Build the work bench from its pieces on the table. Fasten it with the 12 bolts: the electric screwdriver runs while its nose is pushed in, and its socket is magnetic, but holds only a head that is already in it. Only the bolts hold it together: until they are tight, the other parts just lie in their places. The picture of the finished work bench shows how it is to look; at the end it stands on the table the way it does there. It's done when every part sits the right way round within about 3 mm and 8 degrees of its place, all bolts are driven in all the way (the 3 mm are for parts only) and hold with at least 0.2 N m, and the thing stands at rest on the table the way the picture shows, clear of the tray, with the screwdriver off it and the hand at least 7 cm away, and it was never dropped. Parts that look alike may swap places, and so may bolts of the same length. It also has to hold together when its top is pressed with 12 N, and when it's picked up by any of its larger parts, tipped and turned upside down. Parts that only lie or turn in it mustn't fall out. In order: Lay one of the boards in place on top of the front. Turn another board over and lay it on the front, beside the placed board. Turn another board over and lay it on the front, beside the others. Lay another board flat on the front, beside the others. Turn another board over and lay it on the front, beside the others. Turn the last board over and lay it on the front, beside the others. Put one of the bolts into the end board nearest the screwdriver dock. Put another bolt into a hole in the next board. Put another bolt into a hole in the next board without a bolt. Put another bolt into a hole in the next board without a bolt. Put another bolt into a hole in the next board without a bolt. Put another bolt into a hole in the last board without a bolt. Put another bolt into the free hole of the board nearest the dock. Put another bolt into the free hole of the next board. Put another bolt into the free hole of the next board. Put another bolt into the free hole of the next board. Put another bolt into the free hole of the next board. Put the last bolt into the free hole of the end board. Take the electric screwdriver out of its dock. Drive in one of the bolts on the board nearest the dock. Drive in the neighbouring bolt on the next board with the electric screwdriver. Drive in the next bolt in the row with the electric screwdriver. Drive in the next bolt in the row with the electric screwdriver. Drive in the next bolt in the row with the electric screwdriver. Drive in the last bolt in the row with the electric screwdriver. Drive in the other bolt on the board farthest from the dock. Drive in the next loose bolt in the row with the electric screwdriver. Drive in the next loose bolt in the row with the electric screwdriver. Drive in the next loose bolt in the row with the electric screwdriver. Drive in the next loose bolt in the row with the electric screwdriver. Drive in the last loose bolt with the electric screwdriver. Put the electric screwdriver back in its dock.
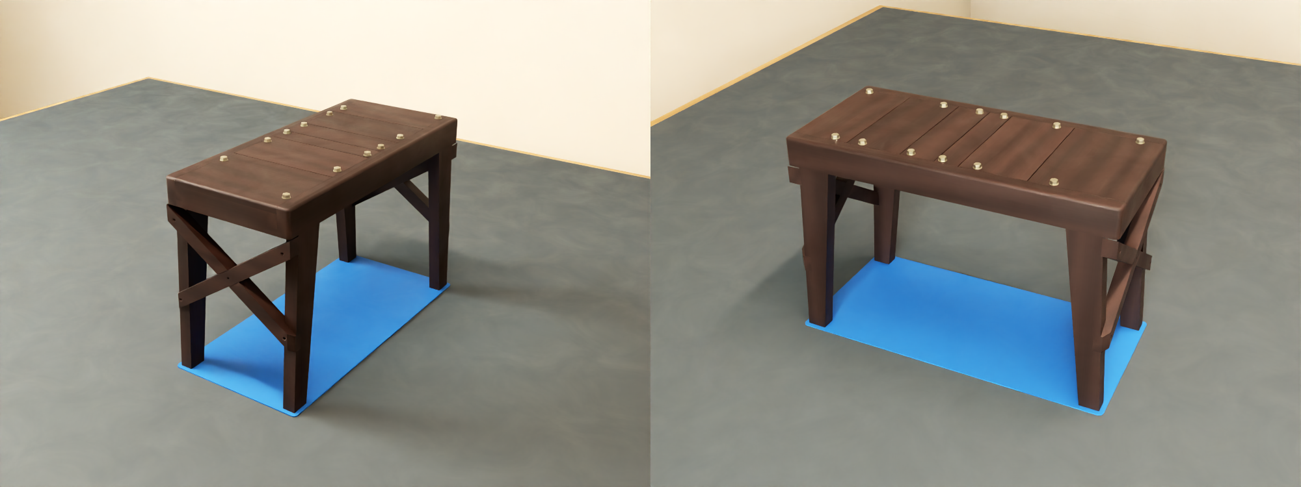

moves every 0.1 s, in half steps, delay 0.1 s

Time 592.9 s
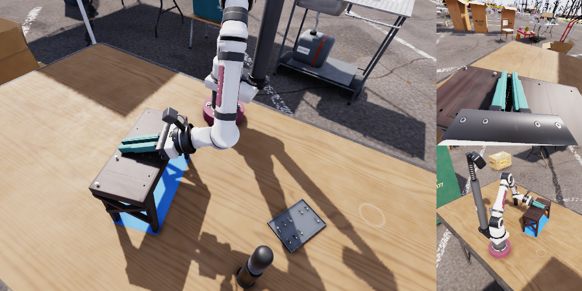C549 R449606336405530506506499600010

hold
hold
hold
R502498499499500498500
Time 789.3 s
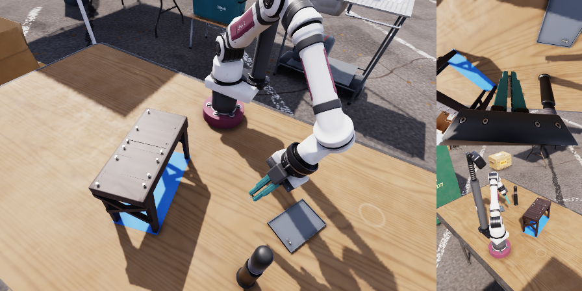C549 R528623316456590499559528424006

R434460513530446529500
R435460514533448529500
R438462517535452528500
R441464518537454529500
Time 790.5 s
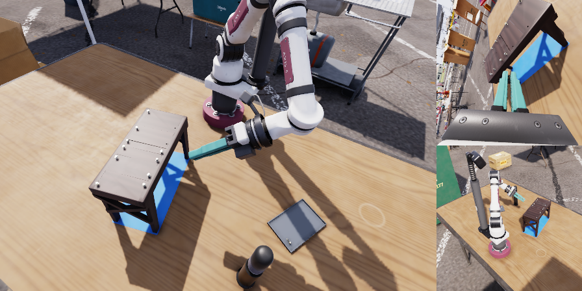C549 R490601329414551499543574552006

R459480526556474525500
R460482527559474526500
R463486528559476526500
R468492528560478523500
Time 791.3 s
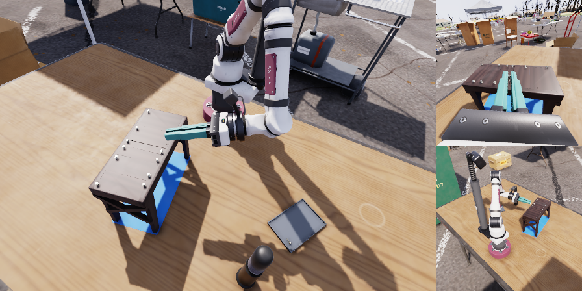C549 R476597339402521499502514599006

R495520507519494505500
R498522504508498502500
R498518501
R500510500
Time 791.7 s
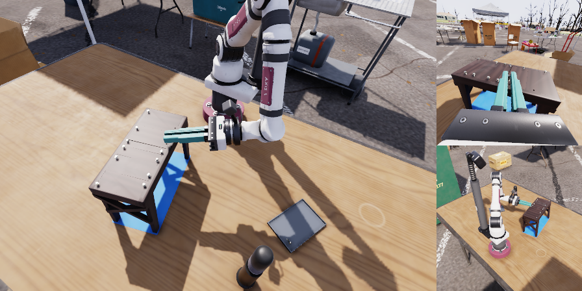C549 R475602341401516497498501600006

R502504499
hold
hold
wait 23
R501502502497502499500
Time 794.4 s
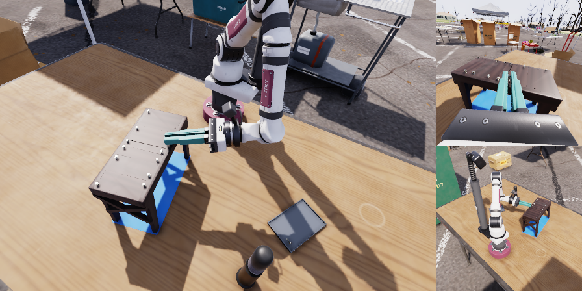C549 R475602341401516498498501600006

R501504502493502500500
R501504502493500500500
R501502502496500500500
R500502500
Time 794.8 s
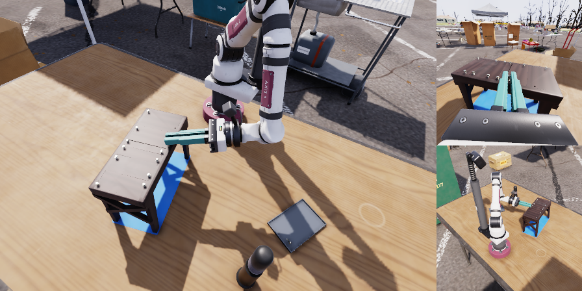C549 R475603341401517497498506600006

R498504501
R497504502
hold
R498504501
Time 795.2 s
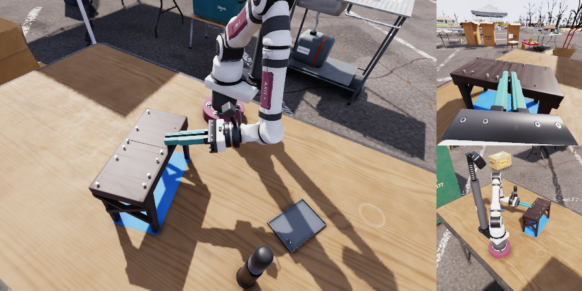C549 R475604341401516498499506600006

hold
R500504500
hold
R500502500
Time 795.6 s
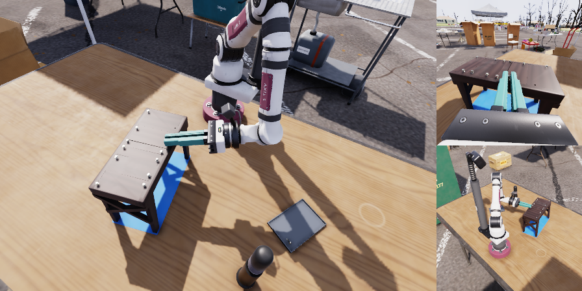C549 R475604341401516498499506600006

hold
hold
hold
hold
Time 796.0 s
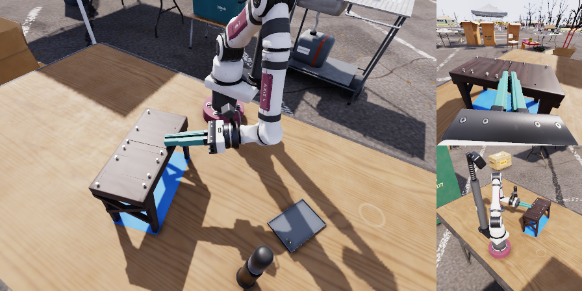C549 R475605341401516498499506600006

hold
hold
hold
R500502500
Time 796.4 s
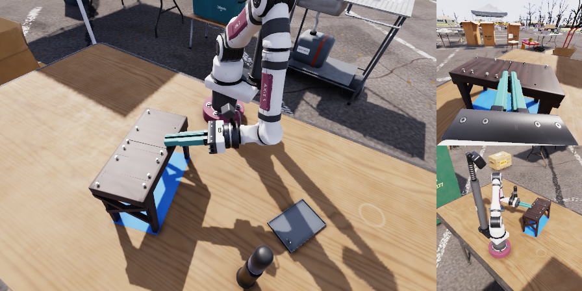C549 R475605341401516498499506600006

R500504500
R500504500
R500504500500500500514
R500502500500500500505
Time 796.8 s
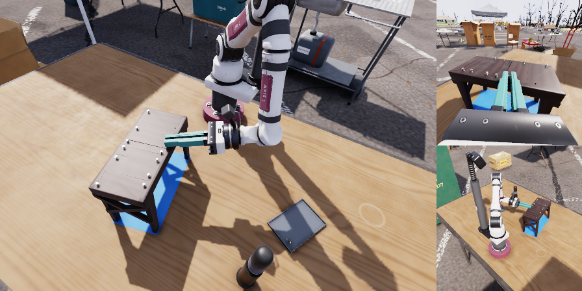C549 R475605341401516498499506600006

hold
hold
hold
hold
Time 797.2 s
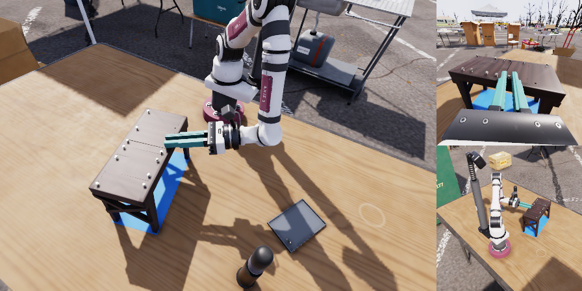C549 R475605341401516498499506600011

hold
hold
hold
hold
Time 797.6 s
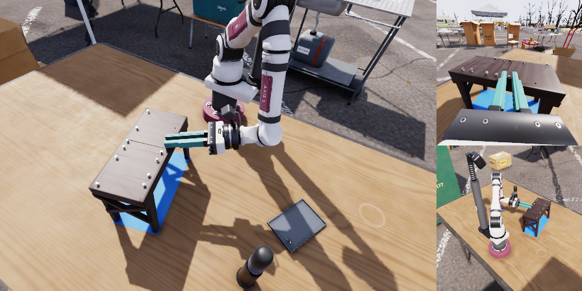C549 R475605341401516498499506600011

hold
hold
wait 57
R503498501
R504492500497500499500
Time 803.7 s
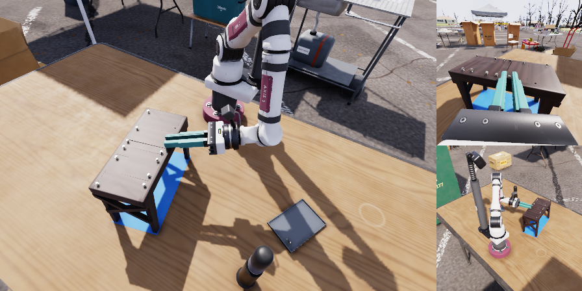C549 R475605341401516498499506600011

R508486498492502498503
R512482493481506495500
R515482487466510492500
R519486480451514487496
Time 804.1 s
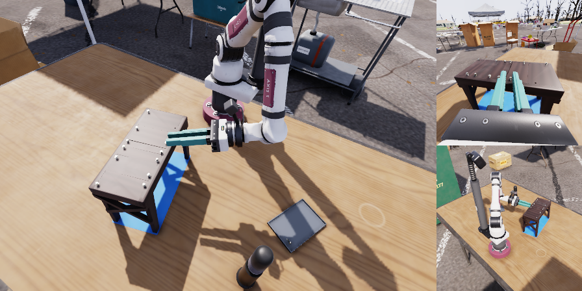C549 R477602340402520499503521598014

R520494475440518484500
R523502471438520485500
R524506470438522485500
R524510470439522482500
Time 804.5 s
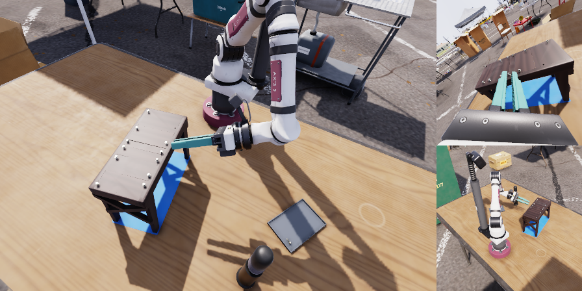C549 R482602334405532502522561576010

R526514469439524482500
R529516467440526484500
R532518468440528484500
R534520467442528483500
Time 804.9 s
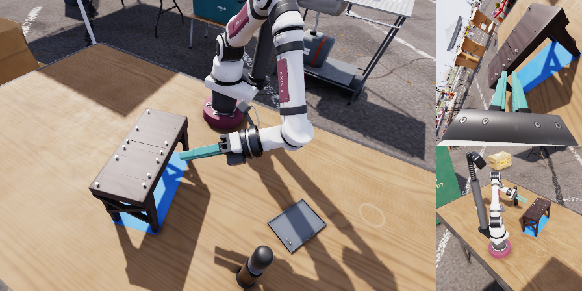C549 R488604328410543503540582541010

R537522467443530482500
R538524466443532482500
R539526468443534482500
R542528469445534481500
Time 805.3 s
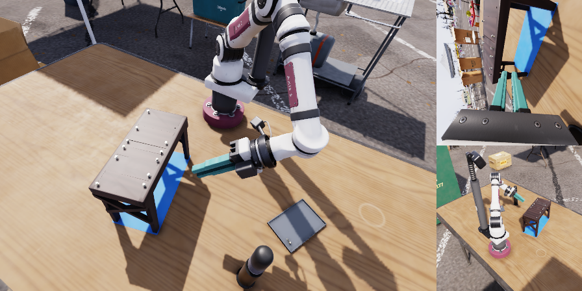C549 R496609321417556503555583492010

R547528469447536480500
R548528468449538479500
R549530469449540479500
R550530471450542478500
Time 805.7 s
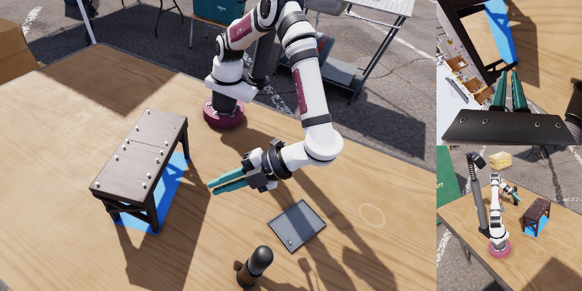C549 R508616313428569500555558440010

R551532473455544477500
R553532472455546477500
R557534474457548476500
R560534475458548475500
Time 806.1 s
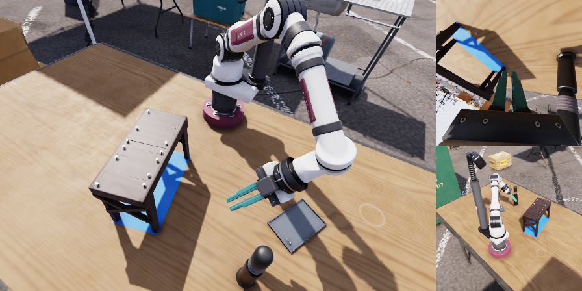C549 R518622307438578499538528412010

R560534477461550476500
R561536479464552477500
R561538481465554476500
R559538482467554475500
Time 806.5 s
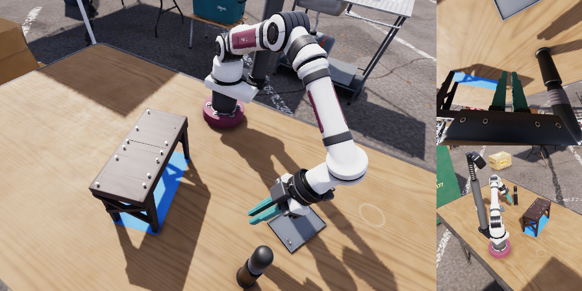C549 R533631302453588497496494400010

R560538484471556473500
R563536485473556474500
R564532487476558474500
R563532489478560473500
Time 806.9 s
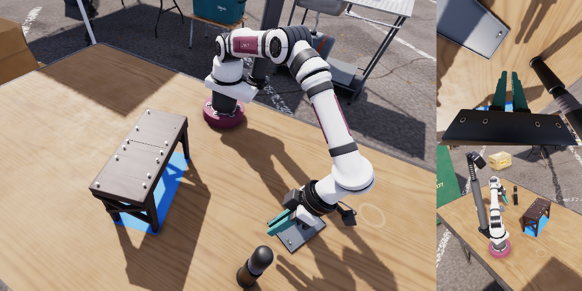C549 R547639298468595495452480415010

R563530489481560474500
R561528493484558477500
R551528496488550479500
R535528496491536484500
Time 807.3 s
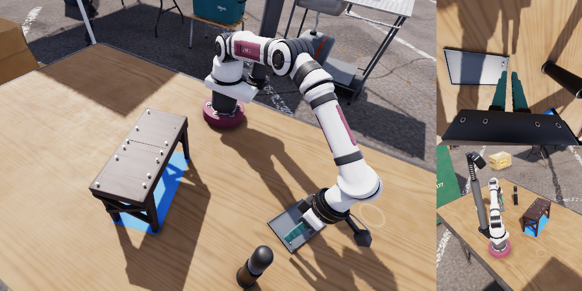C549 R558644297481598495420481443010

R520526498494522490500
R506520499
R497512499
hold
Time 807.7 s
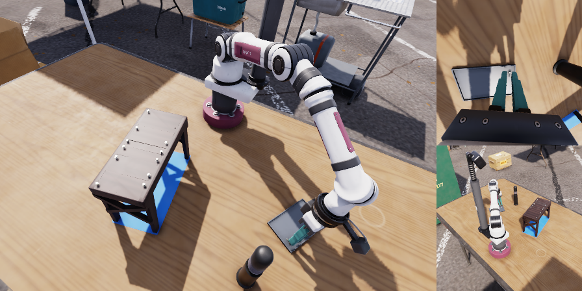C549 R562649296486599494412485455010

R500502500
hold
R500500500
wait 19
R499504498
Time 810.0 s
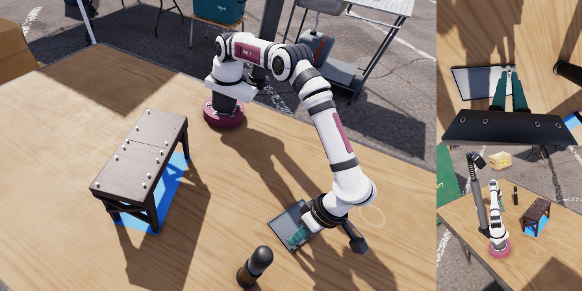C549 R562649296486599493412485455010

R497510499500498500500
R496514498500496500500
R496514498
R497512499
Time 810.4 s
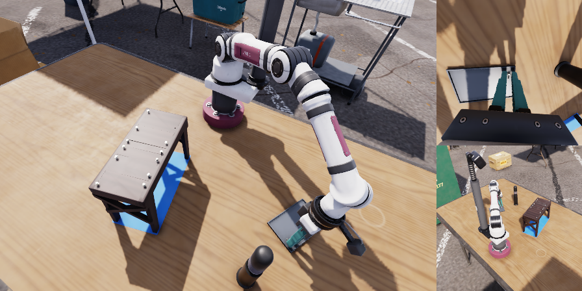C549 R561652296486599493413485453010

R498510501
R500508500
R502506499
hold
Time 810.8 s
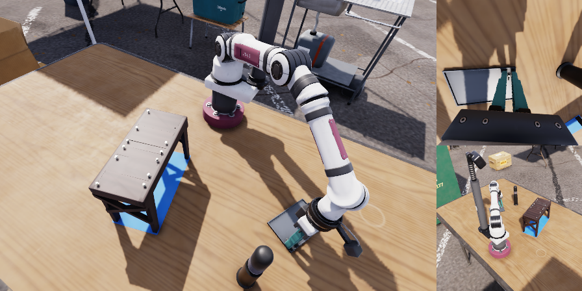C549 R561654296486599493413485453010

hold
R500502500500500500497
hold
R499502498500500500497
hold
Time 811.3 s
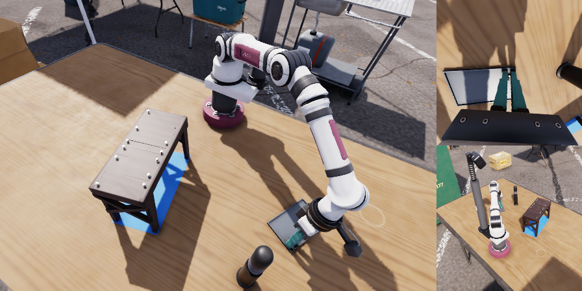C549 R561654296486599493413485453006

hold
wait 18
R498498501500498500500
R497492502
R489480502502488503500
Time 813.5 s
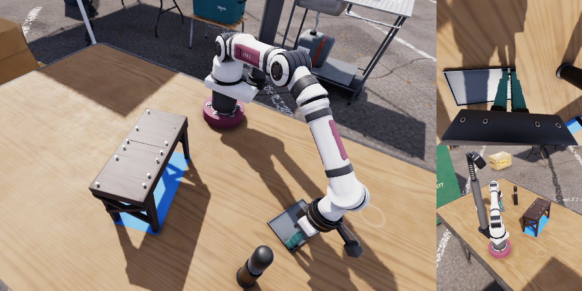C549 R561654296486599493413485453006

R475468505506474510500
R459460509509462516500
R449458511514452520500
R441458513517446522500
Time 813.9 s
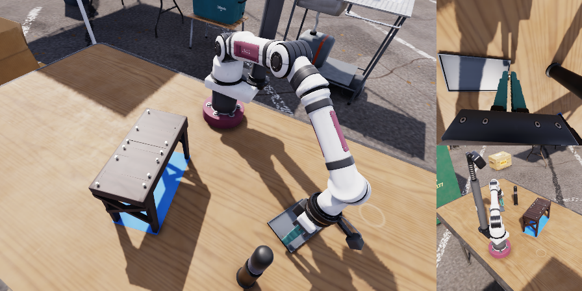C549 R555647297481598494424481438006

R434458517520442523500
R430456519523440524500
R430456519526440525500
R431456524528442525500
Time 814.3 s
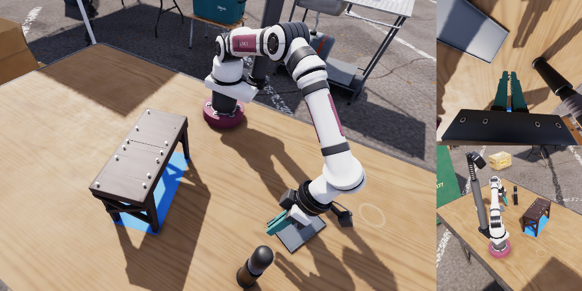C549 R540637301466594496467484407006

R431456528530444524500
R434456529533444525500
R435454531536446523500
R437456531538448522500
